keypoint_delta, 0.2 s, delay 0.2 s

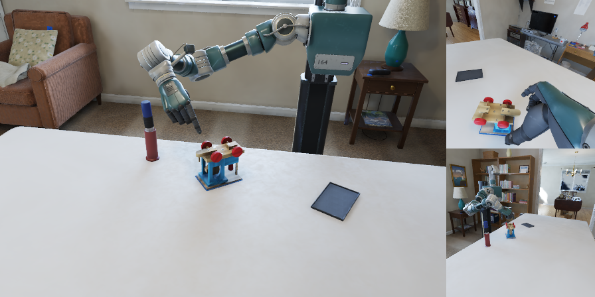R -74 462 926, 44 89 8, 22 -1 -98, 60, tips 15 -4 125, 15 98 125, 7 43 74, -10 40 66, -21 39 60. Base. Camera 662, 1 51 86, 100 -1 0

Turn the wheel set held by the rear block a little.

R567521484435516497467519518t500500500m500500500r500500499l500500500 B500500500
